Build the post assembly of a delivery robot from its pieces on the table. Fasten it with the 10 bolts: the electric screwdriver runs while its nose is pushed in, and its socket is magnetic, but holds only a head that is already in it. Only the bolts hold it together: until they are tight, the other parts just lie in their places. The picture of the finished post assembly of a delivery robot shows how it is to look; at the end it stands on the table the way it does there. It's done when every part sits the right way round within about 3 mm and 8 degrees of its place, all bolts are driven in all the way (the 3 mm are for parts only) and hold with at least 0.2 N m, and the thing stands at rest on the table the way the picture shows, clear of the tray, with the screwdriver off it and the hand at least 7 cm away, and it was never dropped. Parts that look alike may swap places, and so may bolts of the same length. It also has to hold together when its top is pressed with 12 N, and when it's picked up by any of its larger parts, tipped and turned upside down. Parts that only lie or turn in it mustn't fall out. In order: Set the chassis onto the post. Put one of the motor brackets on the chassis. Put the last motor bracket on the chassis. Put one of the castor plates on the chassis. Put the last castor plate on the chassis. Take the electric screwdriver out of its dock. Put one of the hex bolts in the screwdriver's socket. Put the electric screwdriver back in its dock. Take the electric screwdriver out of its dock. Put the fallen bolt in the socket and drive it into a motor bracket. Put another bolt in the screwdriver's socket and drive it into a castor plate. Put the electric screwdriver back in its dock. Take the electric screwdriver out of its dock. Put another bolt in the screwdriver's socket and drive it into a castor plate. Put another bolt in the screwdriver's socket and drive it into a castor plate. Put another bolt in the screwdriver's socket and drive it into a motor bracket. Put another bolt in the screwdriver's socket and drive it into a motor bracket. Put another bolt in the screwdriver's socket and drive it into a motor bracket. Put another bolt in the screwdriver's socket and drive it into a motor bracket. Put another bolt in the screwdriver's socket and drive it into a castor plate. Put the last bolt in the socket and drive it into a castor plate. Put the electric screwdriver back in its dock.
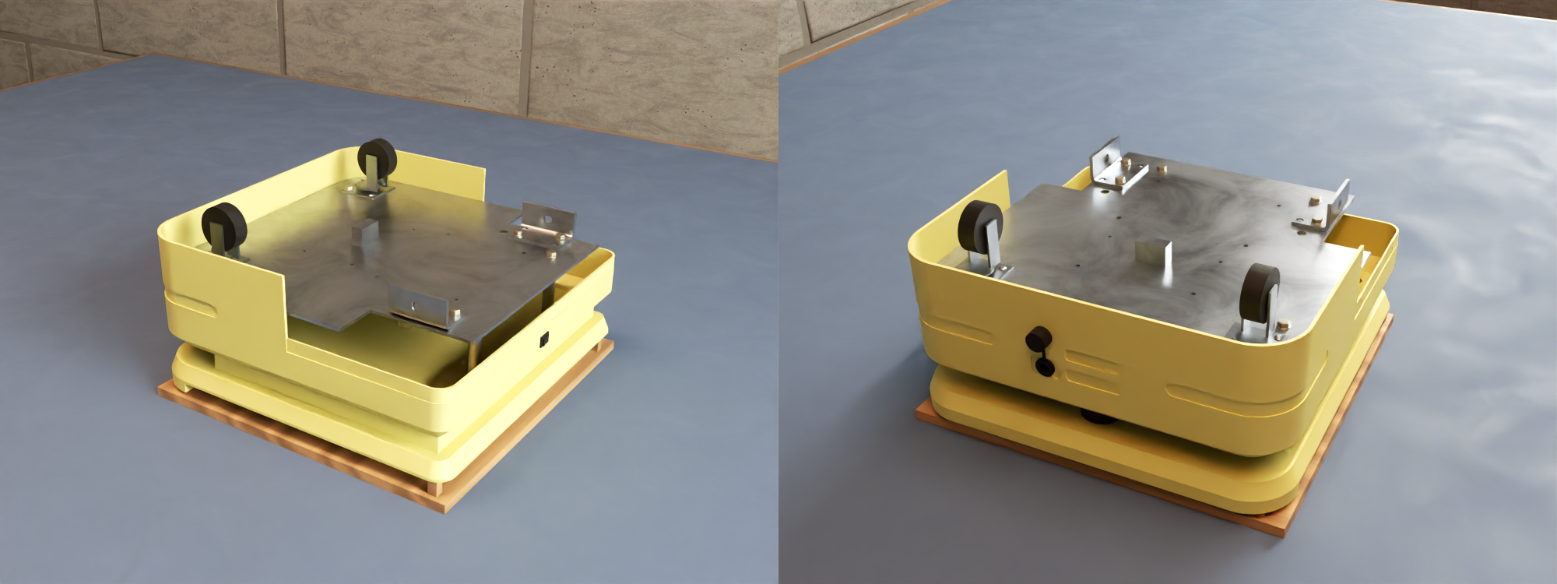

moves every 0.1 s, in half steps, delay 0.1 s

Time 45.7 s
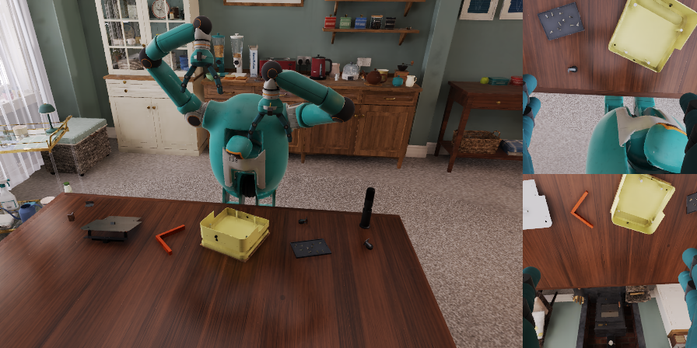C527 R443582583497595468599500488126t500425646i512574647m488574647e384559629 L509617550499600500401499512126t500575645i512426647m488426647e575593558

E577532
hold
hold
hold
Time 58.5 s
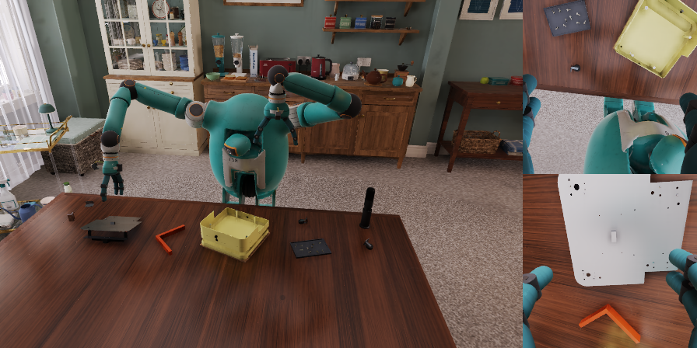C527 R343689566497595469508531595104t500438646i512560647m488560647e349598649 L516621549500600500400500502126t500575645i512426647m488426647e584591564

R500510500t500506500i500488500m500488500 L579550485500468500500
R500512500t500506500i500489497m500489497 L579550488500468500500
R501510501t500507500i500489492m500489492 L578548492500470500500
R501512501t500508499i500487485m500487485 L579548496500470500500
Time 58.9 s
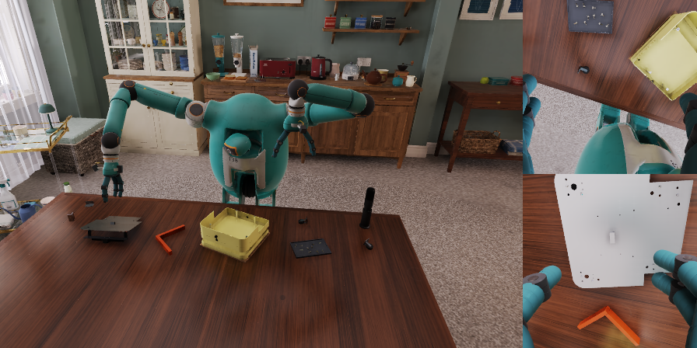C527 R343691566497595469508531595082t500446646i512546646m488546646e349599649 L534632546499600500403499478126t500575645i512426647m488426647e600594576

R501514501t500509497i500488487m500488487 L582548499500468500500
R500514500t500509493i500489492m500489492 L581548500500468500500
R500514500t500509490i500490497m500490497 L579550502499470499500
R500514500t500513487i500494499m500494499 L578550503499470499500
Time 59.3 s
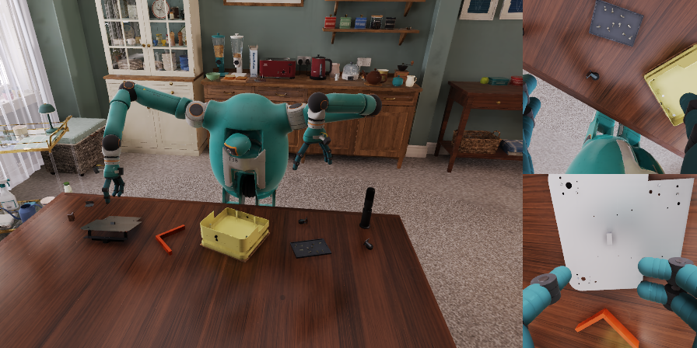C527 R343694566497595469508531595055t500457643i512530631m488530631e348600648 L552643545499600500411499455126t500575645i512426647m488426647e611598590

R499512501499500499500t500511491i500495500m500495500 L578552500500468500500
R500510500t500508495i500495500m500495500 L578552498501468499500
R500508500t500505498 L578550495501468499500
R500508500t500505499i500497500m500497500 L576546493500470500500
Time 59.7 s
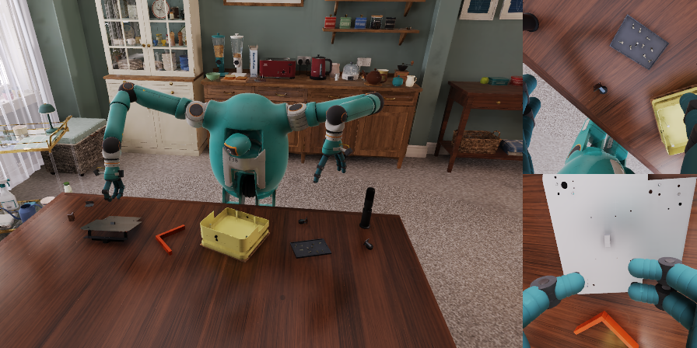C527 R343697566497595468508532594034t500471630i512522631m488522631e348601647 L569655546500600500424500435126t500575645i512426647m488426647e617599603

R500506500t500507500 L566540495499474499500
Rt500505499i500499499m500499499 L548528497499480499500
Rt500508497i500495498m500495498 L528516500499488499500
Rt500511495i500491496m500491496 L511508500
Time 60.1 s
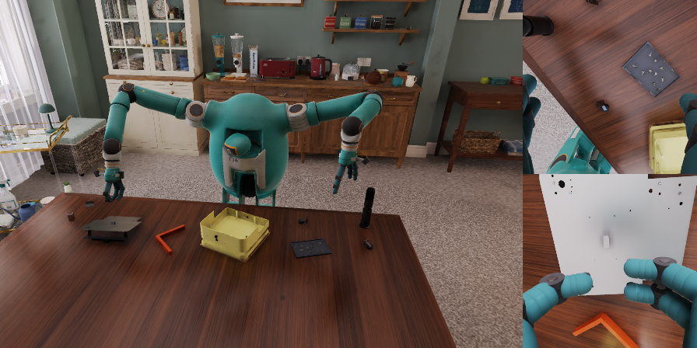C527 R343698566497595468508532594023t500479629i512519630m488519630e348601647 L584664544500600500439500421126t500575645i512426647m488426647e619599611

L503502500500498500500
Rt500496503i500504502m500504502
hold
hold
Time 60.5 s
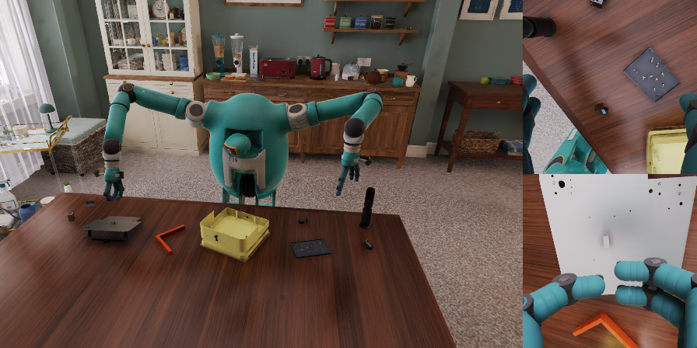C527 R343698566497595468508532594009t500486626i512513628m488513628e348601647 L585664544500600500440500420126t500575645i512426647m488426647e619599611

hold
hold
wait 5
R500504500
R500510497
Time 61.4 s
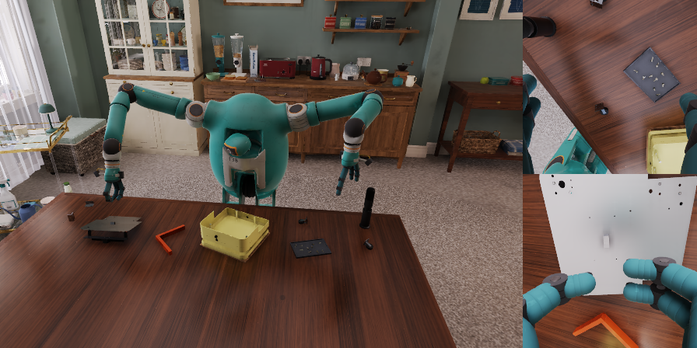C527 R343698566497595468508532594022t500479629i512519630m488519630e348601647 L585664544500600500440500420126t500575645i512426647m488426647e619599611

R498522493
R497538486
R497550483
R494552480
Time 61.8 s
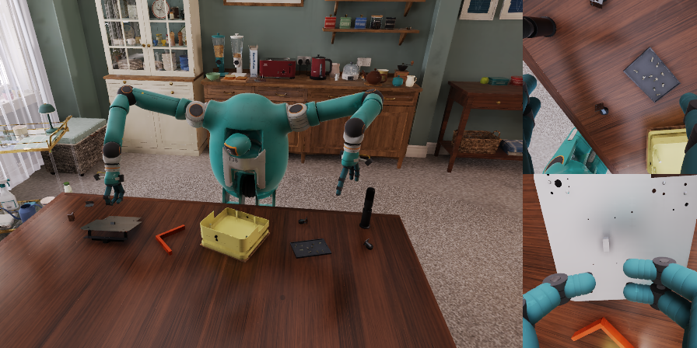C527 R343703564497595468508532594022t500479629i512519630m488519630e347605644 L585664544500600500440500420126t500575645i512426647m488426647e619599611

R494550480
R494544483497500500500
R496538487
R497528489
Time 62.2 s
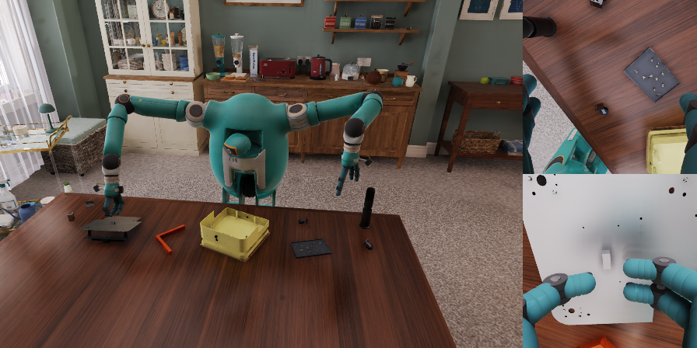C527 R341714560498595468508532594022t500479629i512519630m488519630e345613638 L585664544500600500440500420126t500575645i512426647m488426647e619599611

R500520492
R500518492
R498516493
R499512496
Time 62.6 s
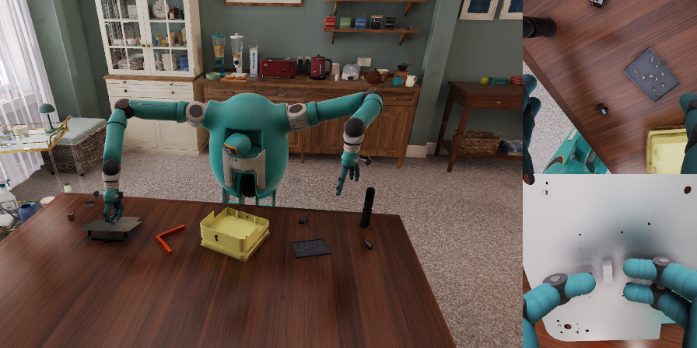C527 R341719558498594467508533594022t500479629i512519630m488519630e345617635 L585664544500600500440500420126t500575645i512426647m488426647e619599611

R499506499
hold
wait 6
R500502500
R500504500
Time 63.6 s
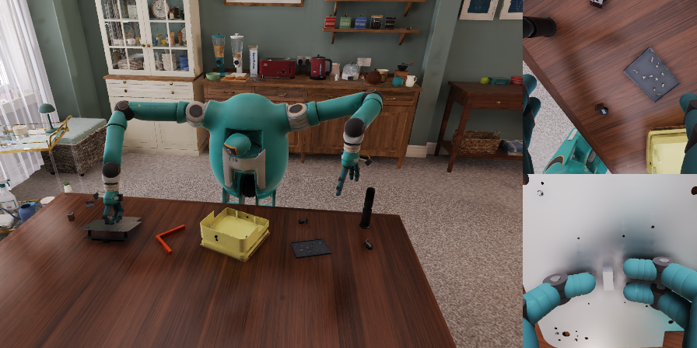C527 R341721557497594467508533594022t500479629i512519630m488519630e345618635 L585664544500600500440500420126t500575645i512426647m488426647e619599611

R500504500
R499504499
R499506499
R500506497
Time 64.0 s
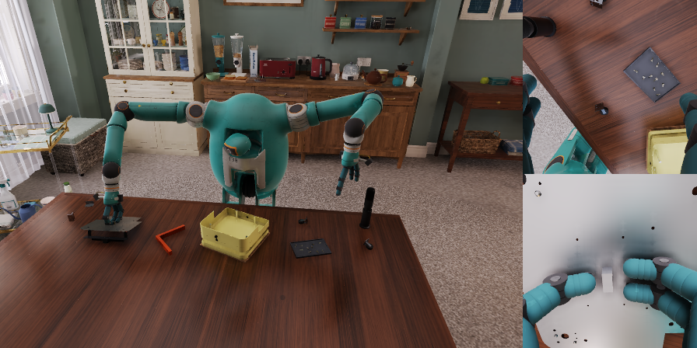C527 R341722557497594467508533594022t500479629i512519630m488519630e345619634 L585664544500600500440500420126t500575645i512426647m488426647e619599611

hold
R500504497
Rt500507500i500495500m500495500 L499500499
hold
hold
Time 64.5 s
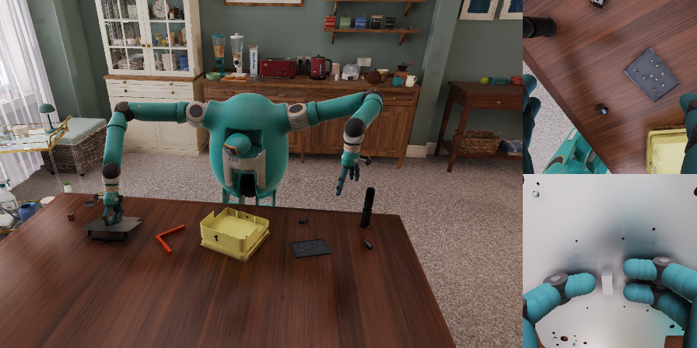C527 R341722557497594467508533594020t500481629i512518630m488518630e345620634 L585664545500600500440500420126t500575645i512426647m488426647e619599611

R501506499i500496501m500496501
Rt500502501i500496501m500496501
Ri500496501m500496501
R501504499t500498500i500496500m500496500
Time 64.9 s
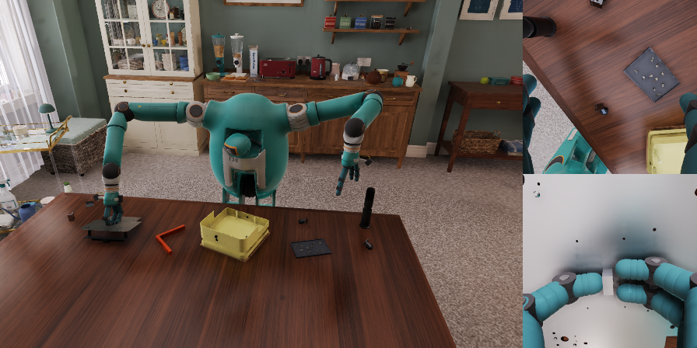C527 R341722557497594467508533594009t500486629i512512630m488512630e345620634 L585664544500600500440500420126t500575645i512426647m488426647e619599610

Ri500495500m500495500
hold
R500504497i500496501m500501501
Rt500507497i500497498m500497498
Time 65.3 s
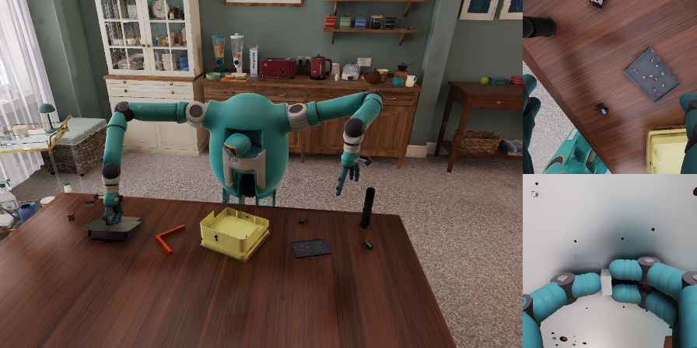C527 R341722557497595467508533594005t500485629i512507630m488508630e345620634 L585664544500600500440500420126t500575645i512426647m488426647e619599610

Rt500514493i500493495m500492495
Rt500519487i500487491m500486491
Rt500517489
Rt500517488i500485491m500485491
R500500497 L500498500
R500498497
